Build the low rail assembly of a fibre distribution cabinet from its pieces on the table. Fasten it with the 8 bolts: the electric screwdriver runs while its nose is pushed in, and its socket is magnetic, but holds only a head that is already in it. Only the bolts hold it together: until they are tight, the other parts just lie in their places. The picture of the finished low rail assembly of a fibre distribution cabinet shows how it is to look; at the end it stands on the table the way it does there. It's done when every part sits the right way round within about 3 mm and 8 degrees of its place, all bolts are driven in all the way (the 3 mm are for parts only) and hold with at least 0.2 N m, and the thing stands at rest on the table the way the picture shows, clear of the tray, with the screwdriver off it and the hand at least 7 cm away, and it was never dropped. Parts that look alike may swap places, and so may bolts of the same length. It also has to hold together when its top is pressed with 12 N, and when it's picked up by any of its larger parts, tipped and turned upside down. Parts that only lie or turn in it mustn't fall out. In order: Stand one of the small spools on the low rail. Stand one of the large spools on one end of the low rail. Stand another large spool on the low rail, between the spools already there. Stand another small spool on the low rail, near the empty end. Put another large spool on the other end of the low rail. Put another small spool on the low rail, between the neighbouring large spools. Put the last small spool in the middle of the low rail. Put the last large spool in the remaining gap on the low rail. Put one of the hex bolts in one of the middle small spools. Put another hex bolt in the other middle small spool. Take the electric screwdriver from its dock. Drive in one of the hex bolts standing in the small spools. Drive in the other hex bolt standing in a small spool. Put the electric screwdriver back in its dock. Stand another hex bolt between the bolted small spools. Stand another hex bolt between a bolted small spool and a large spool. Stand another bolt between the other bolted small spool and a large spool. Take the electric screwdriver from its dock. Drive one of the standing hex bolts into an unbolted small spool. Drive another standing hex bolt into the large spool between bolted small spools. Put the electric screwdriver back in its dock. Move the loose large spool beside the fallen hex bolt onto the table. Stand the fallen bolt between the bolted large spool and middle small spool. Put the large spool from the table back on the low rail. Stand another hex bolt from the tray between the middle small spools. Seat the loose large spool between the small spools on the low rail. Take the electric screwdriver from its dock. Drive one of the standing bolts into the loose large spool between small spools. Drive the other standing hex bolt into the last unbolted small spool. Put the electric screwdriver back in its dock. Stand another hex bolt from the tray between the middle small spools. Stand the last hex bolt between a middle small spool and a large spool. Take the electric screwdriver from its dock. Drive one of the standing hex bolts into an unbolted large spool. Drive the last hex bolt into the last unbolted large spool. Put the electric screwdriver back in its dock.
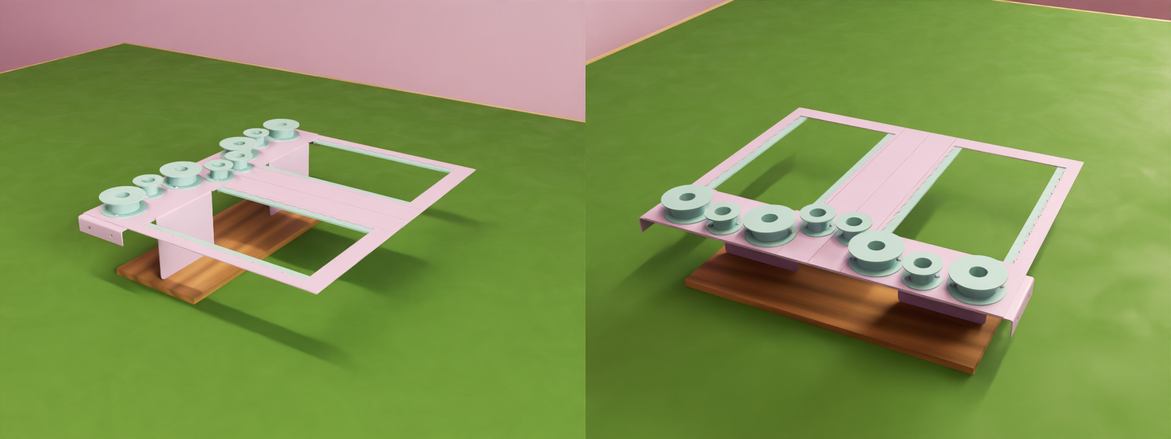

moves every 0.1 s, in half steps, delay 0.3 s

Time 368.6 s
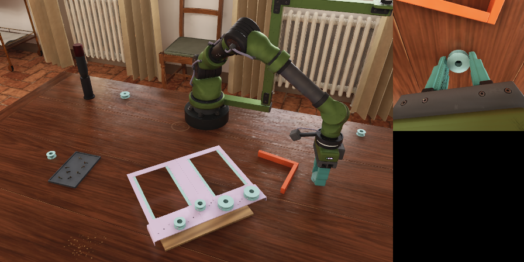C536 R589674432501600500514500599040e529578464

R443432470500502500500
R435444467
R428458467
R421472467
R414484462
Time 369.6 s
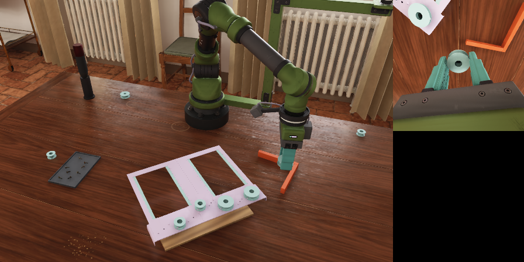C536 R555646415501600500516500599040e508565474

R408502458
R404500455
R404500455499502502500
R406502454
R408502453500502500500
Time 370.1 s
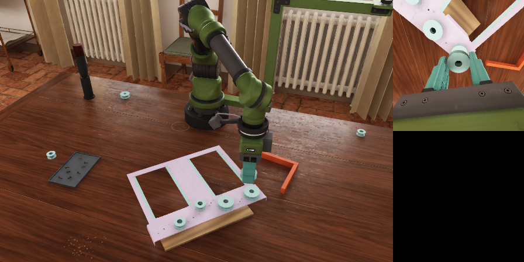C536 R532646405501600500517500599040e498567472

R411504453
R412508451
R415514448
R418522450499502502500
R426530456
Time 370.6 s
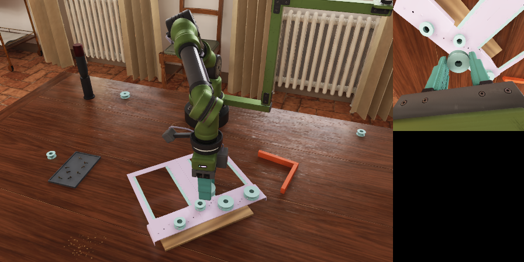C536 R505646392501600500519500598040e491575466

R445534467
R464534478
R481528489
R493520495
hold
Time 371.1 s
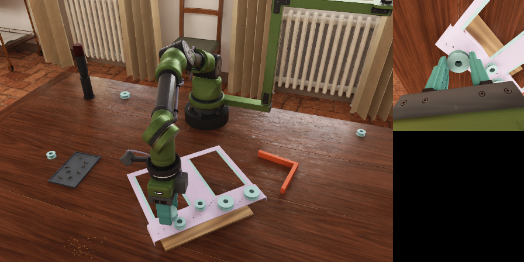C536 R482653378501600500519500598040e487591456

R501502498
hold
hold
hold
hold
hold
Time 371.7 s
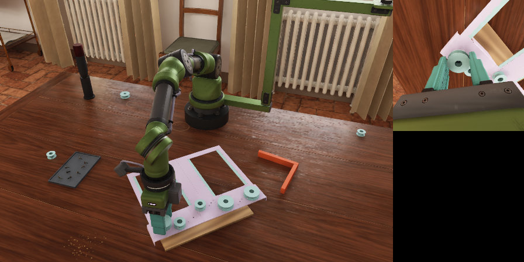C536 R480658377500600500520500598040e486595454

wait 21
R500502500
R500504503
R500506503500502497500
R500506500
R498510499
R500510500
R499510502
R499508502
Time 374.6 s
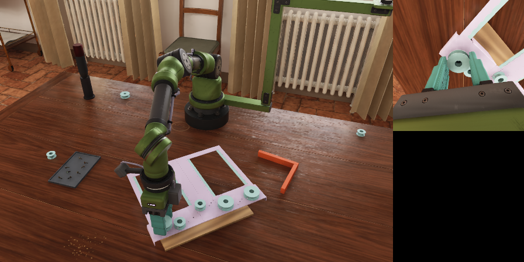C536 R480659377501600499520500598040e485594455

R499508502
R499508502
hold
R500502500
hold
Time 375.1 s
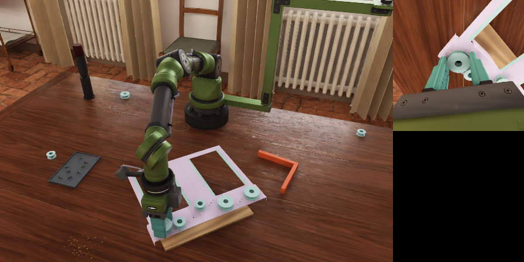C536 R480661377501600499520500598040e485595455

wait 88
R500500500502500501505
hold
hold
hold
hold
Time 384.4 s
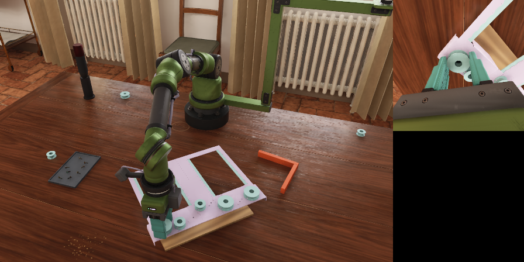C536 R480662377501600499520500598040e485595454

hold
hold
R499488502
R498470503498502499500
R490464510497510500500
R482470522497520500500e477460530
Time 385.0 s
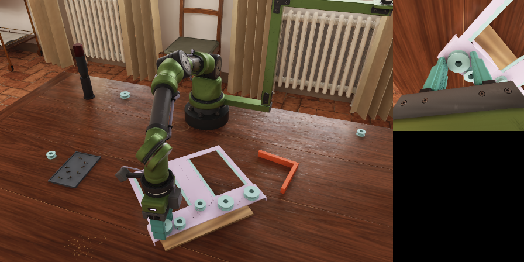C536 R480662377501600500520500598045e485595454

R470482540493532500500
R454494558490542500535
R445500569490550500500
R437500573490554500500
R435500576488556499500
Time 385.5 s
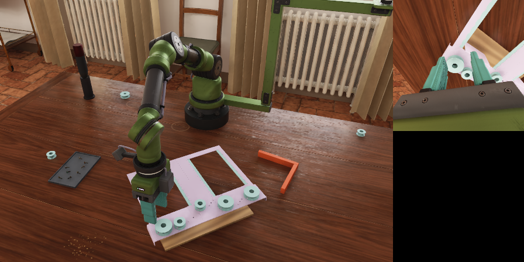C536 R474655384500600495539505592045e480586461

R432502580488558499500
R430502580488556499500
R430502580488556499500
R428500582488556499500
R427498581488556499500
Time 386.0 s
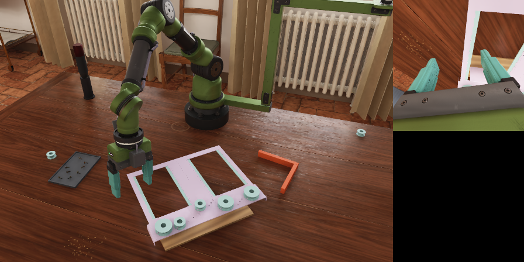C536 R456655405495599484580514559080e474568482

R425498579487556501500
R427498581486554500500
R428496579486554500500
R426498578486556500500
R425500577486554500500
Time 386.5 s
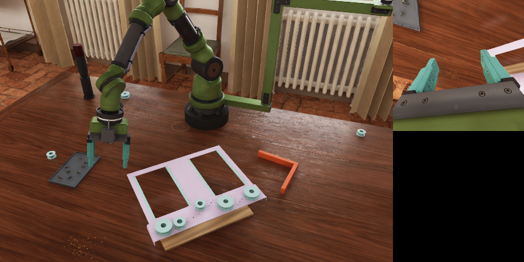C536 R436654427485596477598517507080e476559497

R422502577483554500500
R420504576483554500500
R423506576483554500500
R426512575483552500500
R427520573483550503500
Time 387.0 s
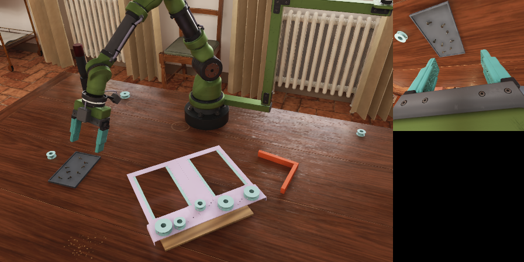C536 R415654449472592473588513454080e477556507

R435524565485544504500
R452522552487536501500
R465516539490526500500
R478510524493516503500
R489506512497510500500
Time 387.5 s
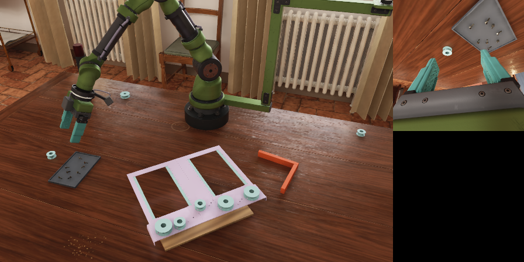C536 R395659468459588475557504418080e472558510

R497502505500504500500
hold
hold
hold
hold
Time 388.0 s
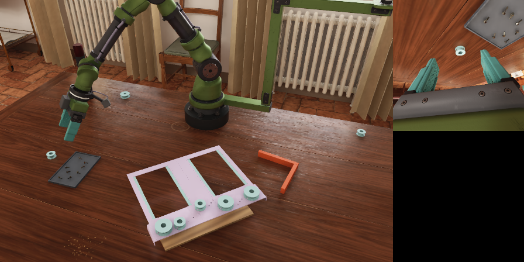C536 R391661473456586477547500412080e469559511

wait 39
R495496497504494498497
R487490494512484494500
R480486491518476491500
R475486487521470490497
R476492486521468490500
R475500487520470489497
R476506486517472490500
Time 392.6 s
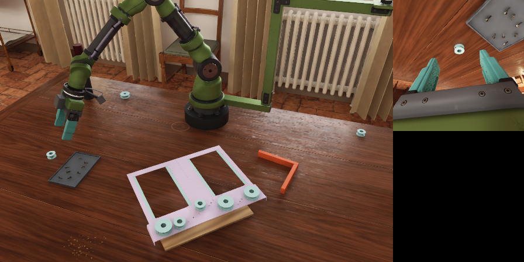C536 R388659472461590479557505418077e467561510

R478512487514472490497
R479522488515470489500
R481534489518464485497
R484540489518458481500
R487544491518456481497
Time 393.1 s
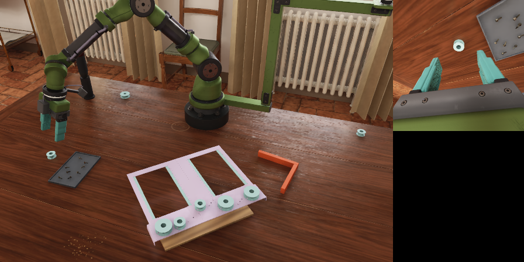C536 R382660468476596487579511439068e457569507

R492540494514460483500
R495532497510468485497
R497522498506480492500
R498510499502492497497
hold
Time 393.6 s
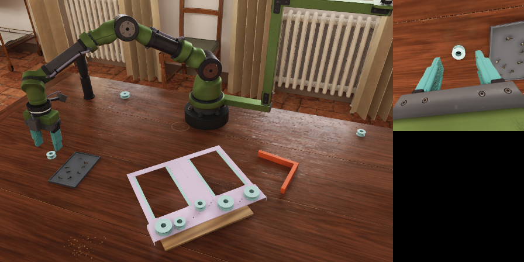C536 R378670466495600498597504474062e445586501

R500500500500500500497
hold
hold
hold
hold
